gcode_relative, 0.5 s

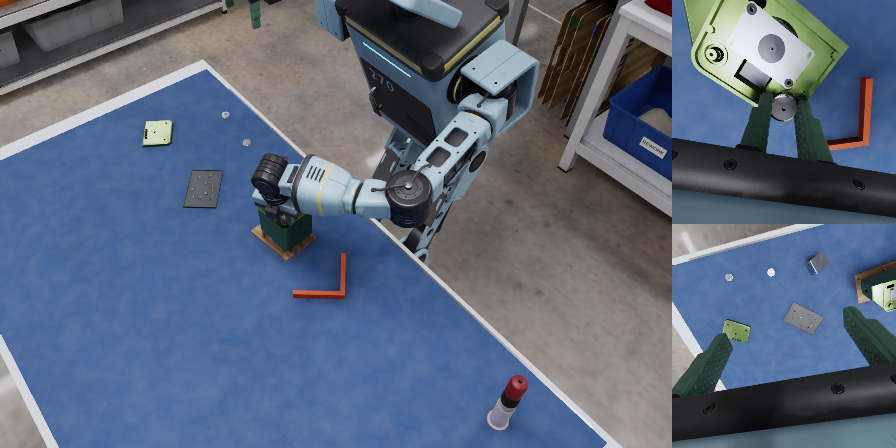R 341 -326 479, 0 0 -100, 0 100 0, 110. L 507 47 150, -18 -10 -98, -49 87 0, 23. Base. Camera 1017 871 1329, -40 -48 -78, -78 63 1

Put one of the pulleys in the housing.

T2 G91 G1 X-2.7 Y-1.4 Z-2.4 A0.0 B0.0 C0.0 S0.5
